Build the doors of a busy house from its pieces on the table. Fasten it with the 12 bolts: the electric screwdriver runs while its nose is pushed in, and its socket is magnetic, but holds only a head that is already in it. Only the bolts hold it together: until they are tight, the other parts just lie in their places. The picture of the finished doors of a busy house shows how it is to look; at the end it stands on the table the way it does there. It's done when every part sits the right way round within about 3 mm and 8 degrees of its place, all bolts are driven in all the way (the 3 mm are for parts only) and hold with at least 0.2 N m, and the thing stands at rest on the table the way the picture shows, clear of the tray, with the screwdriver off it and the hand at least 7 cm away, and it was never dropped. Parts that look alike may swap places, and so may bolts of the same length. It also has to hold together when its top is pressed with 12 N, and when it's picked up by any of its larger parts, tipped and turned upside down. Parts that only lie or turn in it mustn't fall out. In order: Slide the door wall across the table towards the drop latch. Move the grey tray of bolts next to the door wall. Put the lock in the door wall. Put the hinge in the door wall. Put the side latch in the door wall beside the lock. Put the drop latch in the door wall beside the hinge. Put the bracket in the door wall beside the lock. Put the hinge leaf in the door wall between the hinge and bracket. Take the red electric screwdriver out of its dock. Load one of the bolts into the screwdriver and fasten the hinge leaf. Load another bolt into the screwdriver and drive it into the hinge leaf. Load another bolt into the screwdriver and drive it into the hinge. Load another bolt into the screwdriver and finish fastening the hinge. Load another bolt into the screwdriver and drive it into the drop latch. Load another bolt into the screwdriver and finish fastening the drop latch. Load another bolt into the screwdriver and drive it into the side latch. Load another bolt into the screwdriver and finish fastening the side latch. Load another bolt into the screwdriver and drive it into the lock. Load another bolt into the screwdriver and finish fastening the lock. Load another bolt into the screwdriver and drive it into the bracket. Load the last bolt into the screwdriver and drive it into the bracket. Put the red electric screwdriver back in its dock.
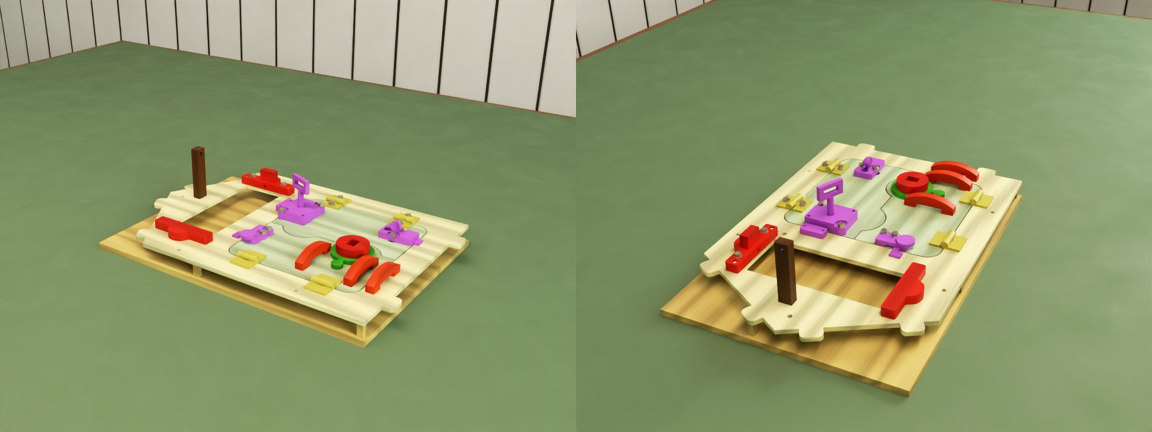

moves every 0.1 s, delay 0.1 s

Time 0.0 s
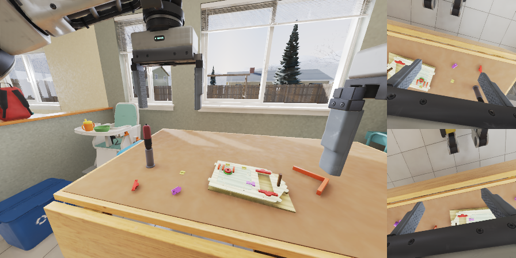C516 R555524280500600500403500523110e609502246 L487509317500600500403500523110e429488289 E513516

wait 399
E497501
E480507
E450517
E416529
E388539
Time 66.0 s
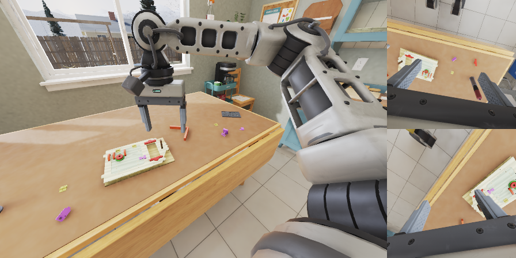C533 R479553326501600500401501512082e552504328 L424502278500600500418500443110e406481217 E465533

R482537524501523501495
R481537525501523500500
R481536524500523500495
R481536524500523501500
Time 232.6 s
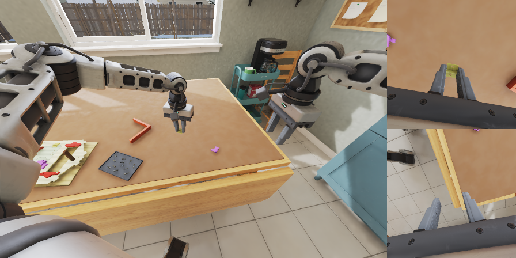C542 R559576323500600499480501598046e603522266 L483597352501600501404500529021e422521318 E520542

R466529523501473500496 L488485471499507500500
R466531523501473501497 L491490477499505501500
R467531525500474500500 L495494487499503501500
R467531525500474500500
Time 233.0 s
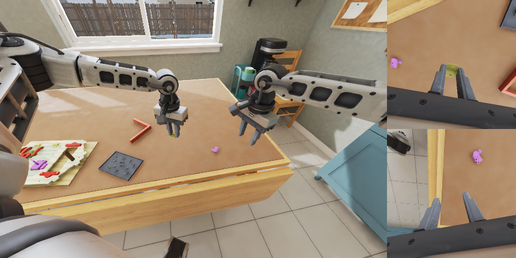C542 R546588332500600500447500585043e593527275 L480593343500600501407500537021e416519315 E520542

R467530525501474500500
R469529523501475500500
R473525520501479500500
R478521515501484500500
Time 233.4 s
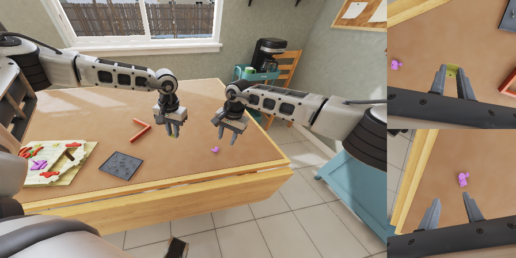C542 R531602343500600500417500556043e571537284 L479593342500600500407500537021e415519315 E520542

R487513509501491500500
R495505504
R500500501500499500500
hold
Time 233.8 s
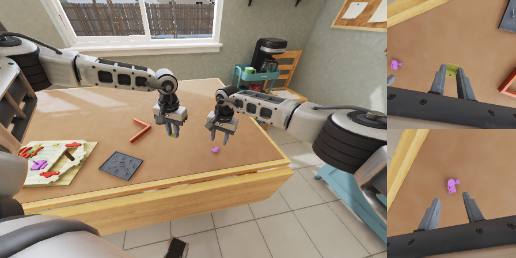C542 R527606345500600500413500549043e565539285 L479593342500600500407500537021e415519315 E520542

hold
R500500500
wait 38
R500503500500500500493
R500510501
R500516501500500500495
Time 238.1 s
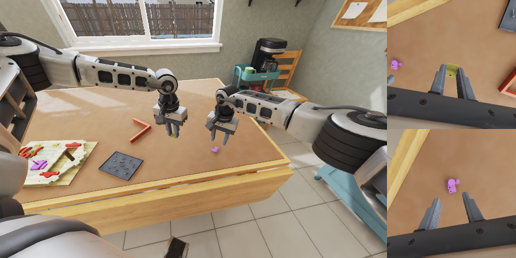C542 R527607345500600500413500549036e565541285 L479593342500600500407500537021e415519315 E520542

R500517501
R500516500
R500514500
R500512500
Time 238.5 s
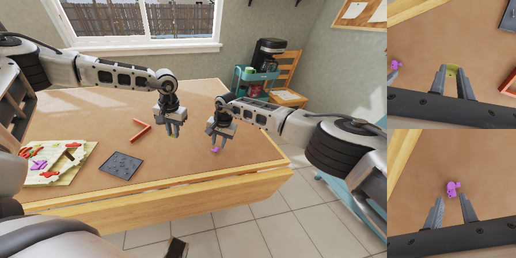C542 R527613346500600500413500549031e563544285 L479593342500600500407500537021e415519315 E520542

R499511500
R500508500500500500503
hold
R500501500500500500497
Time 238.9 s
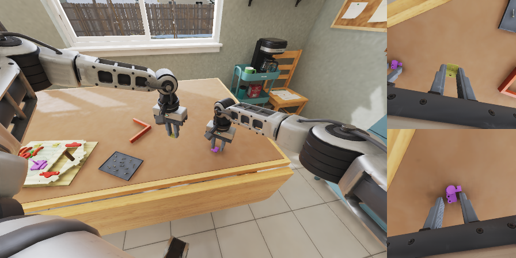C542 R527618346500600500413500549033e562546285 L479593342500600500407500537021e415519315 E520542

R500500500500500500466
hold
hold
hold
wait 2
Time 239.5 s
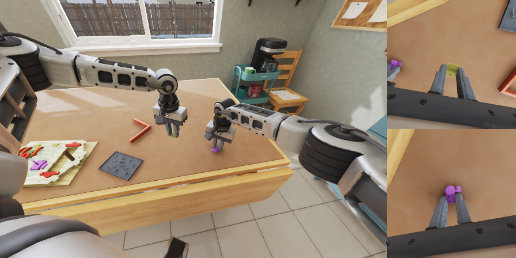C542 R527618346500600500413500549017e562546285 L479593342500600500407500537021e415519315 E520542

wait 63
R500496500 L500496500
R500485500 L500489500
R503475497500501500500 L500482499
R509470493 L500478499
R517470488500501501500 L500479499
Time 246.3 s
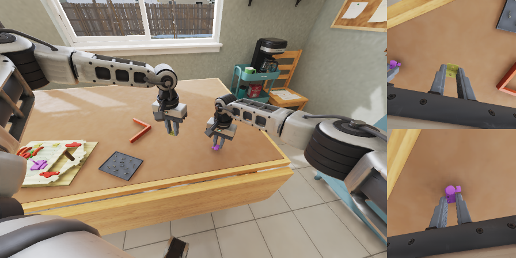C542 R528612345500600500413500549017e564543285 L479589342500600500407500537021e415517314 E520542

R525470483500502501500 L499482499
R530470480499502500500 L500488499
R531471479499502500500
R531471479499503500500 L500499501
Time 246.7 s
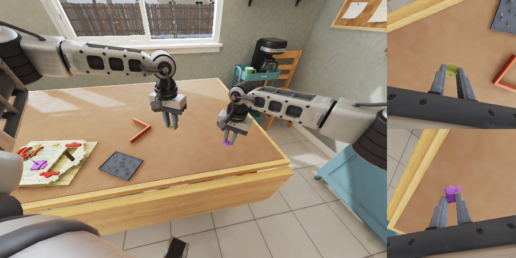C542 R538599339500600501414499551017e581535281 L479581342500600500407500537021e414515313 E520542

R530471479
R530471479499502500500 L500500500
R531472479499503500500
R531472479500503500500
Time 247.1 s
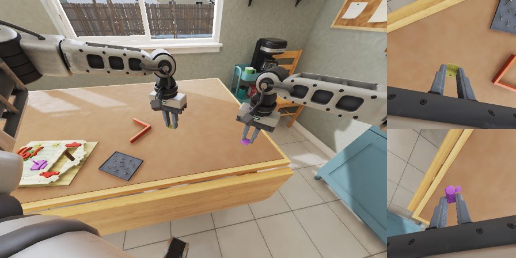C542 R553585328500600500416500554017e599526270 L479581342500600500407500537021e414515313 E520542

R530471478500502500500
R529471477499502500500
R529471478499502500500e520485474
R530471479499502499500
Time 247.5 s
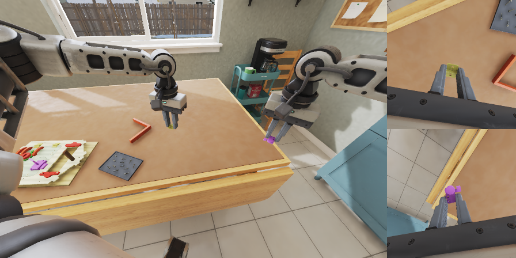C542 R564574320500600501418499557017e607522262 L479581342500600500407500537021e414515313 E520542

R530472479499503499500
R529472479500503500500
R529473479500502500500
R527474481499502500500
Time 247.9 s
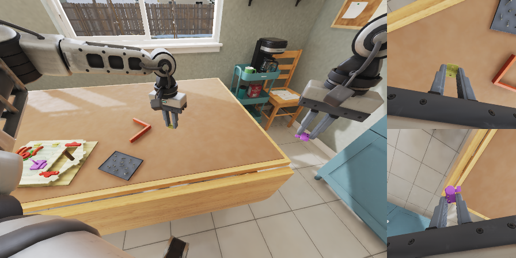C542 R577561310500600501420500560017e615517250 L479580342500600500407500537021e414515313 E520542

R522478485
R515484490500501500500
R507493495
hold
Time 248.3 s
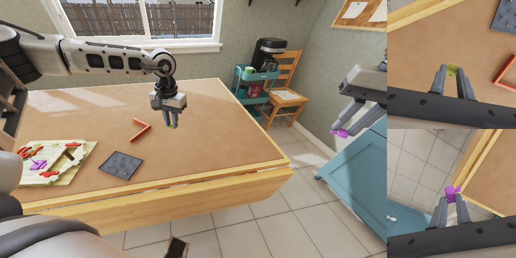C542 R587551304500600500421500562017e619515242 L479580342500600500407500537021e414515313 E520542

hold
hold
R500500500
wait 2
B500500497
R502500498500501500500 L503500500500501500500 B500500491
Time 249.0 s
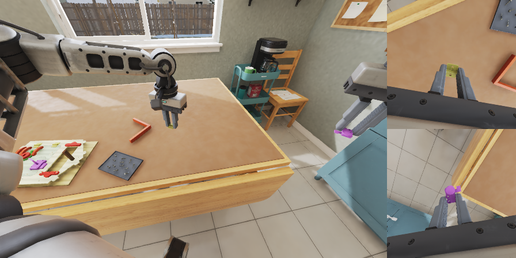C542 R587551303500600500421500562017e619515241 L479580342500600500407500537021e414515313 E520542

R506500493500502500500 L509500501500502500500 B500500481
R510500489500503500500 L514500502500503500500 B500500471
R512500487500504500500 L517500502500504500500 B500500462
R511500487500504500500 L518500501500504500500e516495506 B500500455
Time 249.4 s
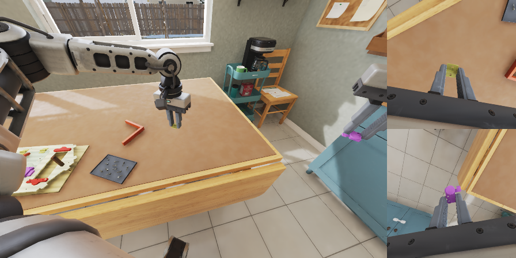C542 R590551300500600500424500565017e620515240 L483580343500600500409500540021e415514313 E520542

R510500487500504500500 L517500501501504500500 B500500447
R510500488500504500500 L516499501501504499500 B500500440
R510500488500504500500 L515500501500503499500 B500500433
R508500489500503500500 L513500500500503500500 B500500428
